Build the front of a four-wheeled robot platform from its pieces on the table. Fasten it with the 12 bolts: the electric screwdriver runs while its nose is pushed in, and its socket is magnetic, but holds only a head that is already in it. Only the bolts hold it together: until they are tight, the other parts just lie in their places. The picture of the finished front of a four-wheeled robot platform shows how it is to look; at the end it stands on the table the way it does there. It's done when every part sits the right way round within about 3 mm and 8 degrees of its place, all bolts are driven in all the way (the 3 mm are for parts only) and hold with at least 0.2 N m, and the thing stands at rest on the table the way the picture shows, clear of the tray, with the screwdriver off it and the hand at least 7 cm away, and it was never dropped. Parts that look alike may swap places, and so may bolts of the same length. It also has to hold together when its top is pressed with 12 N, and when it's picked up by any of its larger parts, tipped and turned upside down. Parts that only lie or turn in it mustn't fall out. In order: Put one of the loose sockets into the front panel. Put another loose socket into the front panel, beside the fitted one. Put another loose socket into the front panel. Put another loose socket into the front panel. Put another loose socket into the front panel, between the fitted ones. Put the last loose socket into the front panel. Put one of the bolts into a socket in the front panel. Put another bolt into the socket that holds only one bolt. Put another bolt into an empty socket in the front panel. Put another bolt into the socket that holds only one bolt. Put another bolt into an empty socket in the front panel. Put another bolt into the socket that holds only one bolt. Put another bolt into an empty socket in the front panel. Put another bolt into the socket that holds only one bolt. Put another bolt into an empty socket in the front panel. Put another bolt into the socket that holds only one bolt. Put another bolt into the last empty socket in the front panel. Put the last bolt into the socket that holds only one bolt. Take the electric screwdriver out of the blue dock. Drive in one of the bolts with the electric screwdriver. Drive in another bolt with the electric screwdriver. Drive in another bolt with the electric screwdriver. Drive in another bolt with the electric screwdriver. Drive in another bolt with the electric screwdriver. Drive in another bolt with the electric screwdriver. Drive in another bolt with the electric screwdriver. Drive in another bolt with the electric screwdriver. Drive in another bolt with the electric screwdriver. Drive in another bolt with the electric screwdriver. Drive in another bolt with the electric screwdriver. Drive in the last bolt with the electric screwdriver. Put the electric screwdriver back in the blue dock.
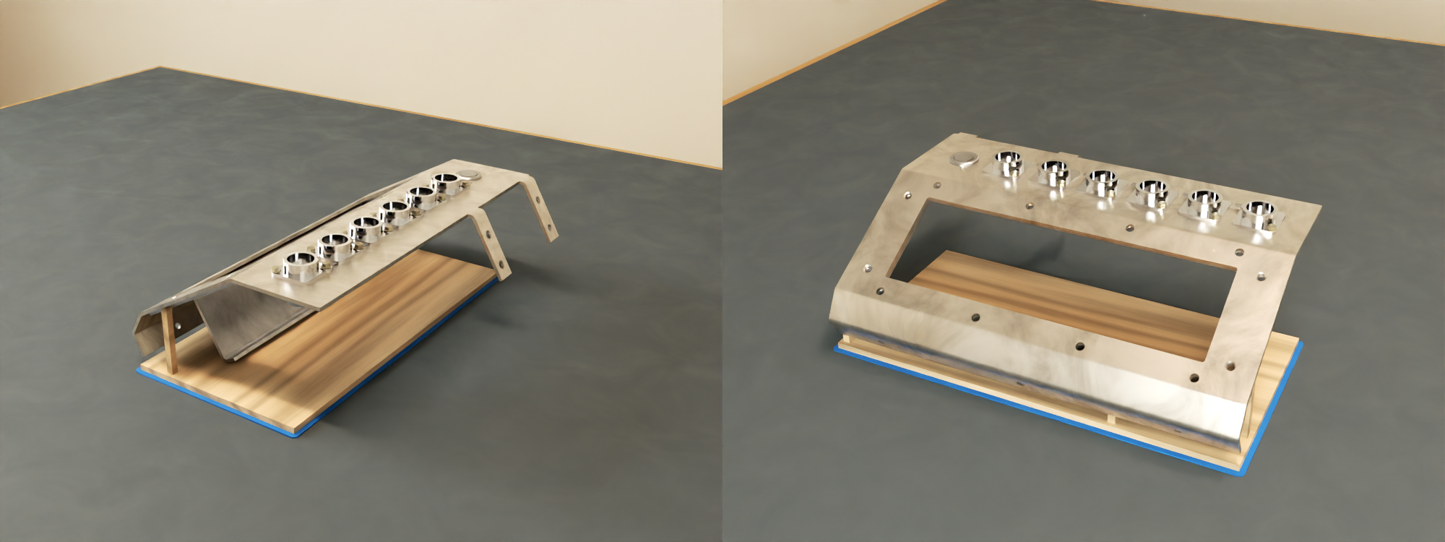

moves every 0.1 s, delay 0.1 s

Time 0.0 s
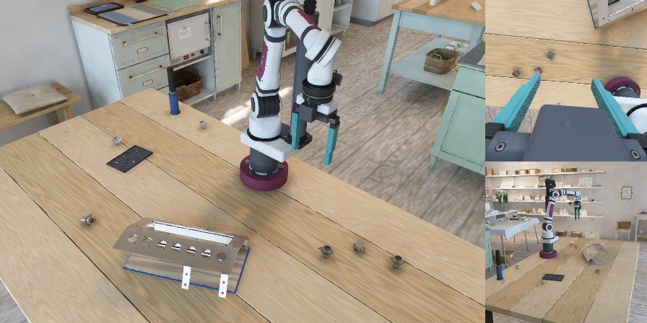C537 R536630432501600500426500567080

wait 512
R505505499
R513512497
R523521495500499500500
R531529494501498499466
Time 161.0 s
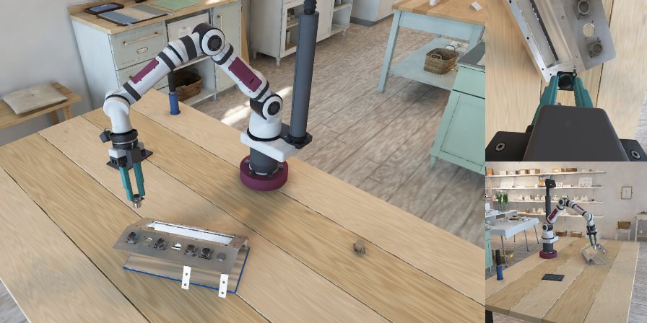C537 R427671436510596473443483420024

R521500454492472506500
R519505460494479504500
R515510467497485502500
R509515479499491500500
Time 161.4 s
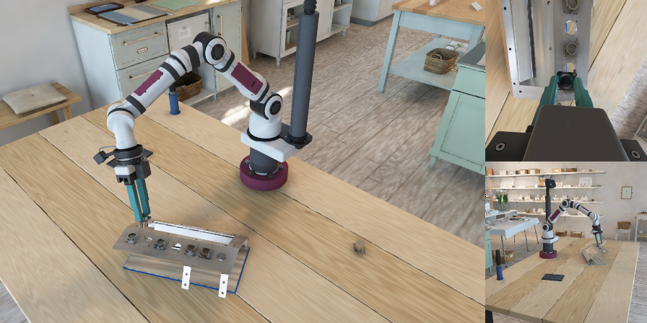C537 R435673420513594470472474408024

R504517489499496500500
R501513496
hold
hold
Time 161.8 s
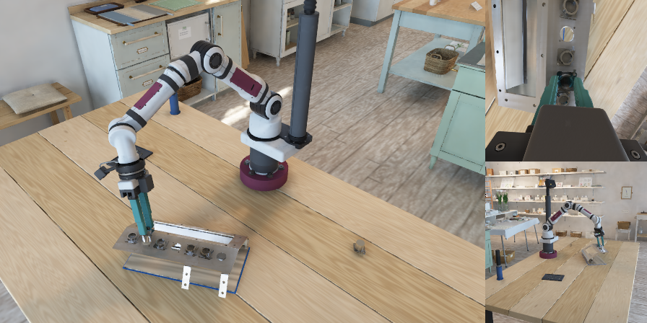C537 R436678417515594469475474407024

hold
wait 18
R499501500500500501500
R499503500
R499504500501500501500
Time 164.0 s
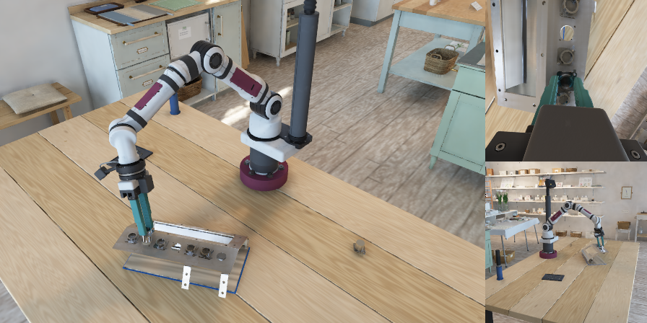C537 R436678417514594469475473407024

R499503500501500501500
R500502500
R500501501
hold
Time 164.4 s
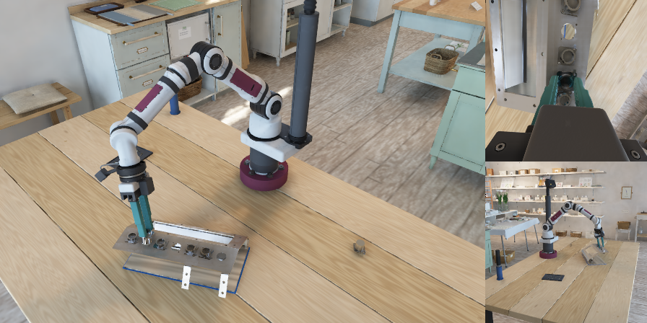C537 R435680418513595470476474407024

R500500501
R500501501501500500500
R499502501502500499500
R499502500504500499500
R499502499507500499500
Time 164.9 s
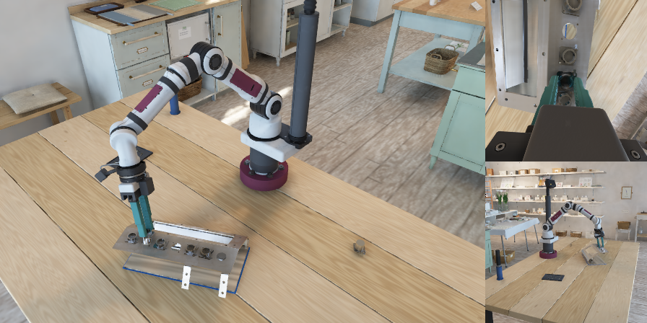C537 R435680418514595472475476406024

R499502498509500498500
R499502498510500497500
R500503498509500497500
R500503498509500498500
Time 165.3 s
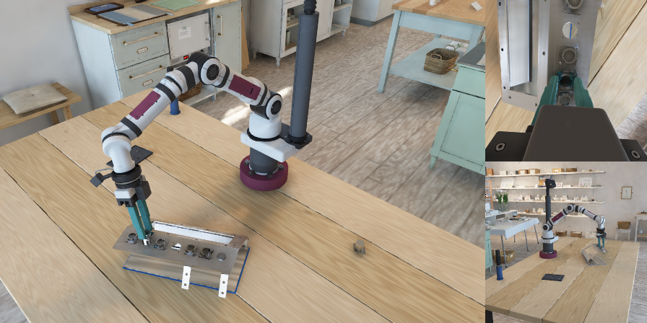C537 R435681417517597485475489404024

R500504498507500498500
R501504499505501499500
R501504499503501499500
R501504499
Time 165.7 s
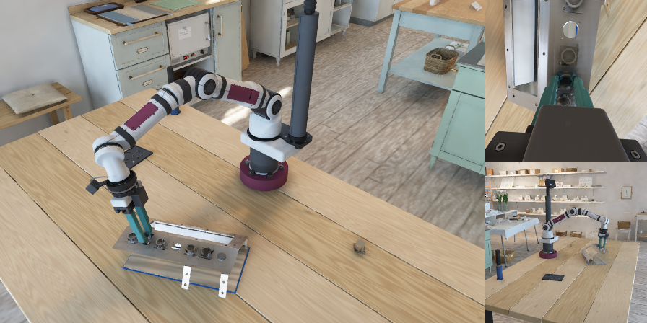C537 R435682416518598494475499403024

R501505500
R501505500
R501504500
R501504500
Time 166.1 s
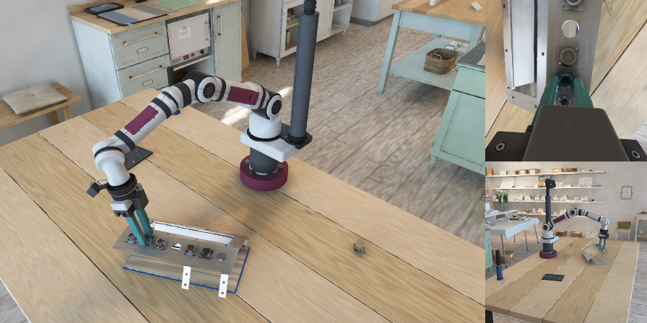C537 R435684416519598495475500403024

R501504500
R501503500
R501504500
hold
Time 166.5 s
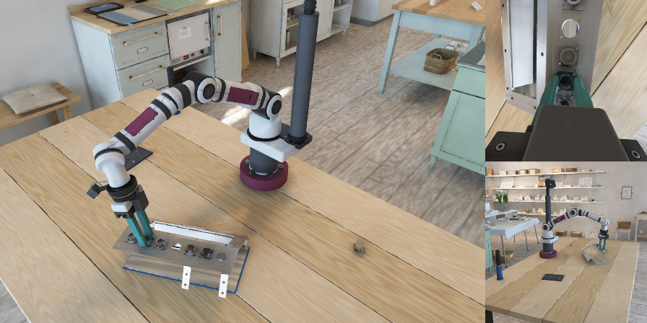C537 R435685416519598495475500403024

hold
R500500500
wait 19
R501500500500500500514
R501500500500499500504
hold
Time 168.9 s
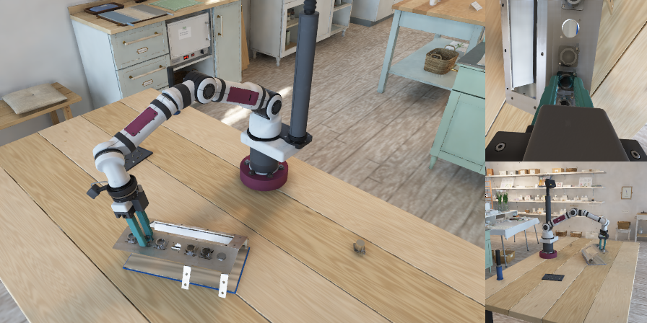C537 R435685416519598495475500403026

R501500500500500500500
hold
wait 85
R500499500
R500496500
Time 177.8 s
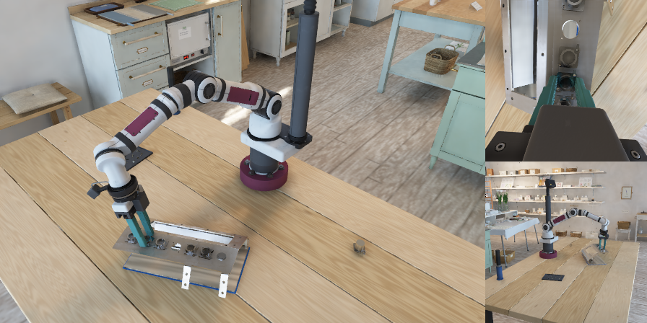C537 R435685416519598495475500403028

R501492500
R505486500
R513482500501501500500
R528484500504504499500
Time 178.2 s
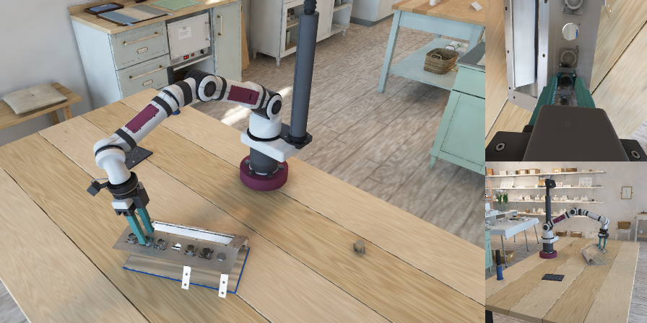C537 R437680416519598495475500403028

R542488501508509498518
R551491502513516497500
R553493503518521496500
R553496505521524496500
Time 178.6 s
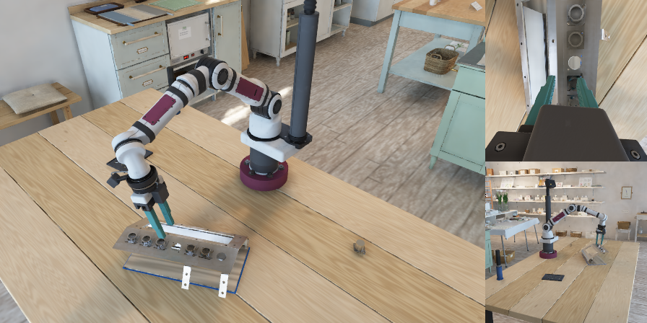C537 R454676417521598504459513410045

R552498506522525495500
R554498506522526495500
R557498505522526495500
R557499505523526495500
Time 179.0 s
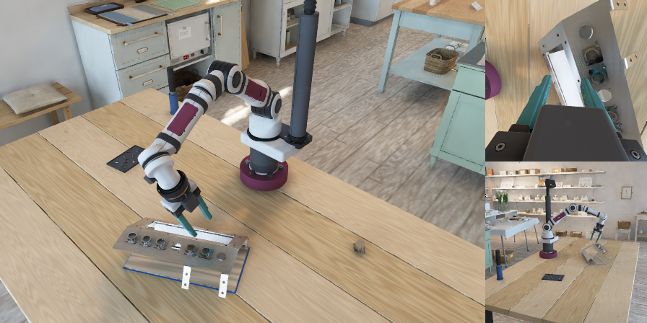C537 R476674419531592524433539437046

R557500504523526495500
R556499503522526495500
R556498503522526495500
R556498505522526494500
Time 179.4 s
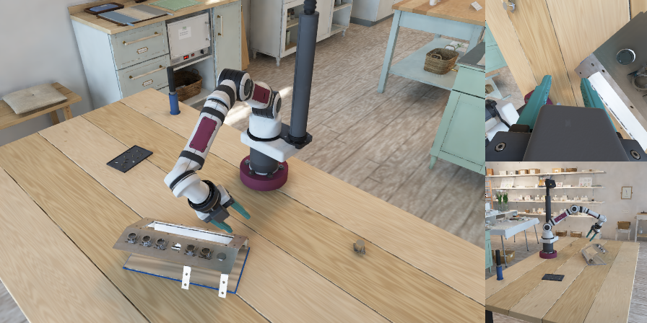C537 R499674421548580537420557480046

R555500505522527494500
R552502504522527495500
R551503502522527495500
R551504502522526495500
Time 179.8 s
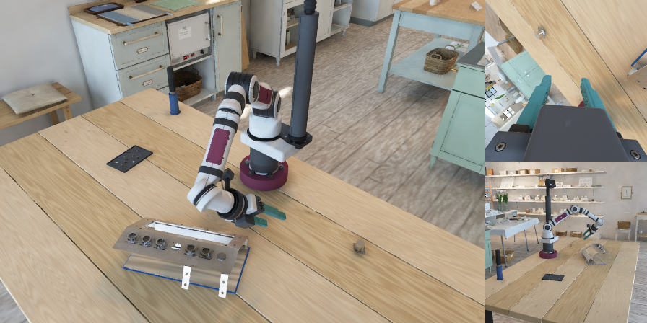C537 R522674423567564538426560529046

R552504503522526495500
R552505503522527496500
R551507503522527496500
R549510505522527496500
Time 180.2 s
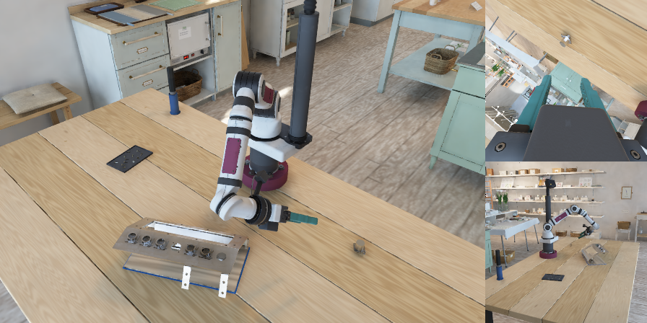C537 R543676424582549529447548570046

R547513507521527496500
R546517508521527496500
R544520509521526496500
R541524509520524496500
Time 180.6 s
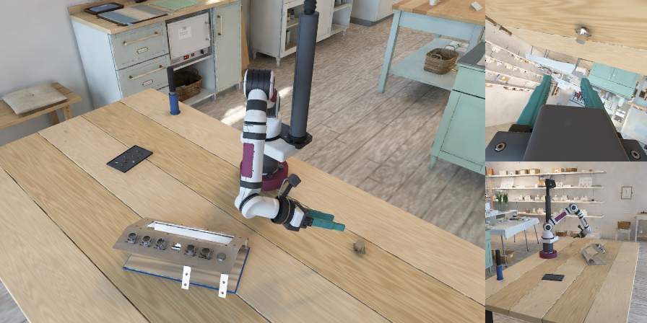C537 R563682428592538509481524595046

R538527508518521497500
R531529508512515498500
R523529508507510499500
R514527505
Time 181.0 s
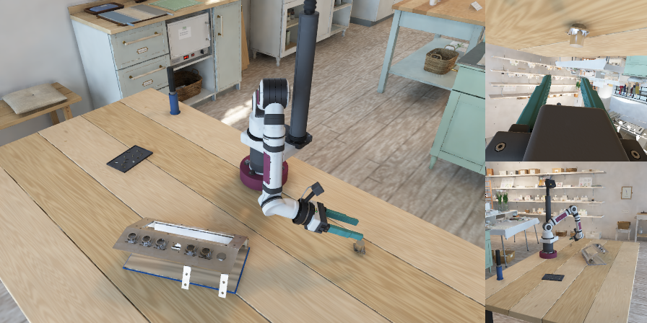C537 R577693431594534493506503600046

R507523502502502500500
R502513500
R500504500
hold
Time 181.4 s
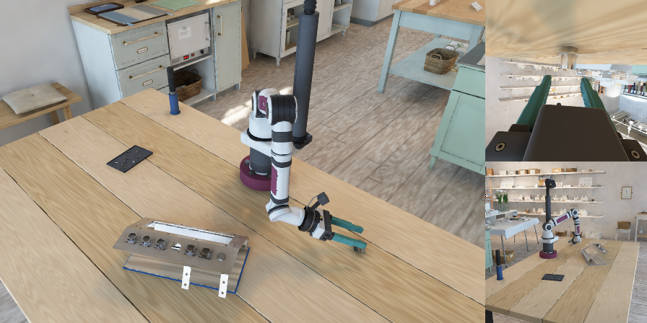C537 R580700432594534492509500600046

hold
hold
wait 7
R501503500
R502508500500500499500
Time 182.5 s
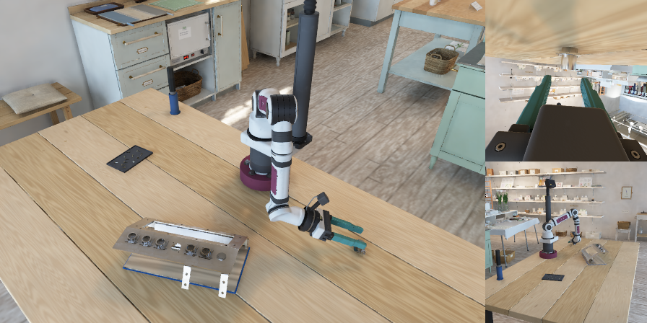C537 R580701432594534491509500600046

R502511500
R501511500
R500510500
R500508501
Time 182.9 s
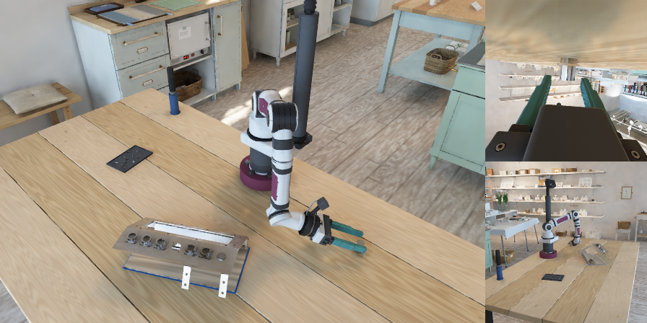C537 R581705432594533492509500600046

R500506501
hold
R500501501500499500500
R500500501500499500470
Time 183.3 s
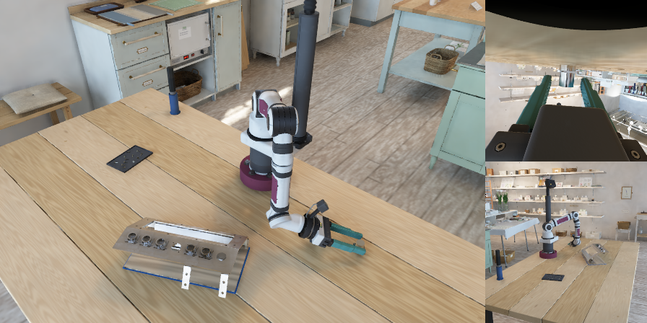C537 R581707433594533492509500600046

R500500500
hold
hold
hold
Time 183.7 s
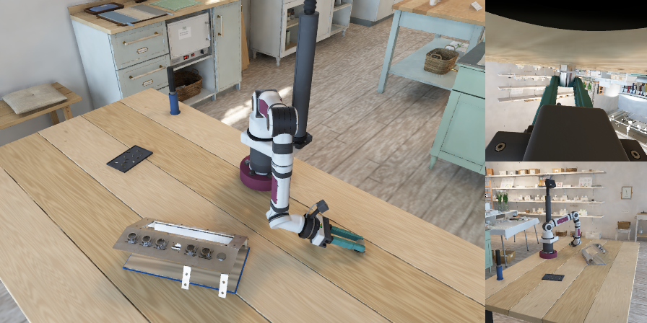C537 R581707433594533492508500600022

hold
hold
R500500500500500500490
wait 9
R499496499
R498487497500501501500
R496483495501501507500
R494489494502500515500
R491498493504500522500
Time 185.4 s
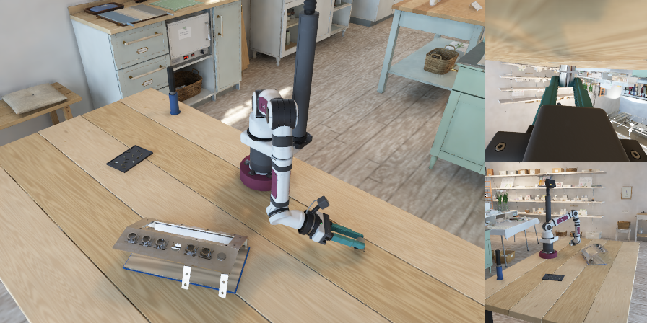C537 R579702431591540492509500600022

R489502492504501526500
R489503492504502527500
R490502493504502525500
R491501494503502522500
